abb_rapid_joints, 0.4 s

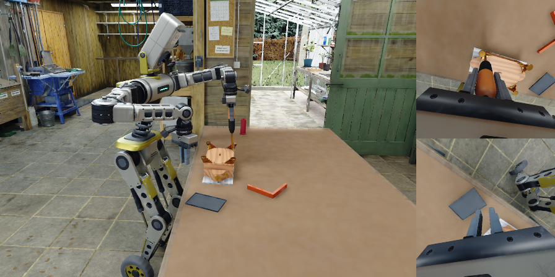R joints 90 73 -95 119 -92 85 -19, 369 -308 172, 0 1 -100, -91 43 0, 17. L joints 102 28 -94 97 -83 92 86, 448 95 265, 6 5 -100, 29 -96 -3, 34. Torso joints 413. Base. Camera 850 -1301 646, -34 88 -32, 93 36 0
T_ROB_R: MoveAbsJ [89.9,72.9,-95.3,118.5,-92.3,85.1,-19.2], vmax, fine, tool0;
T_ROB_R: g_MoveTo 16.6;
T_ROB_L: MoveAbsJ [102.4,28.4,-93.7,97.3,-82.7,92.4,85.6], vmax, fine, tool0;
T_ROB_L: g_MoveTo 33.7;
Set_torso [413.2];
Set_base [0.0,0.0,0.0];

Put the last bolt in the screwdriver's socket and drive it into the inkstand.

T_ROB_R: MoveAbsJ [89.9,72.7,-95.3,118.3,-92.2,85.2,-19.2], vmax, fine, tool0;
T_ROB_L: MoveAbsJ [101.5,28.6,-94.3,97.7,-83.5,91.4,85.6], vmax, fine, tool0;
T_ROB_L: g_MoveTo 23.7;
